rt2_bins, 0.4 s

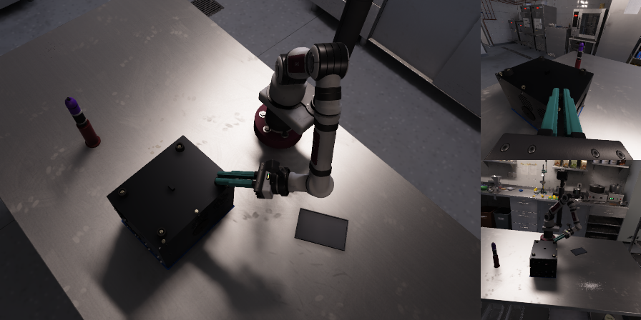R 338 93 209, 54 -78 -32, -83 -56 -3, 8. Camera 618 413 1078, -35 -33 -88, -73 68 4

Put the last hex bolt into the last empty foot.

0 129 126 128 128 128 128 255
